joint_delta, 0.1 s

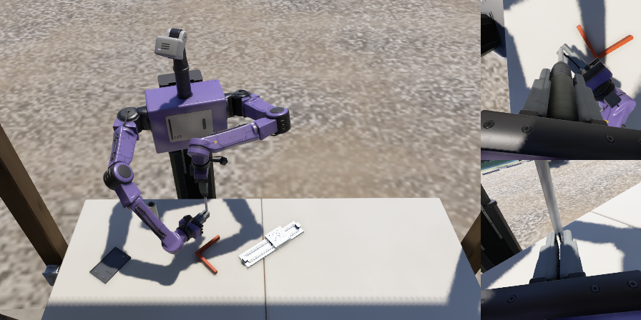R joints 86 18 46 67 41 -98 78, 417 -6 121, -65 74 -17, 75 66 0, 7. L joints 109 22 85 105 -39 -106 10, 410 2 289, 0 0 -100, 96 -27 0, 29. Torso joints 761. Base. Camera 1498 -99 1486, -70 16 -70, 24 97 -2

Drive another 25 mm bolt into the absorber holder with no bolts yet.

R500500500500500500500509 L501500500500501499500471
